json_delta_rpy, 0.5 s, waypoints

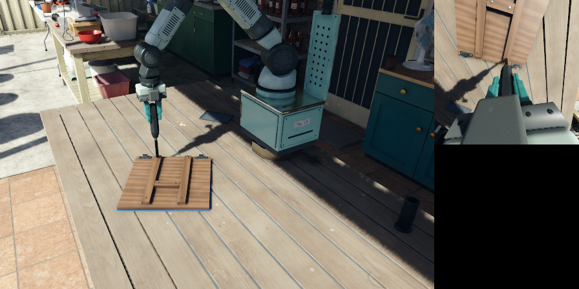R 465 -131 201, 0 0 -100, 100 -10 0, 29. Camera 830 963 729, -43 -75 -49, -87 50 0

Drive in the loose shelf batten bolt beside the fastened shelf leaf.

{"arm": {"position": {"x": -0.7, "y": 0.0, "z": -4.7}, "rotation": {"roll": 0.5, "pitch": -0.2, "yaw": -0.1}, "grip": 0.00}}
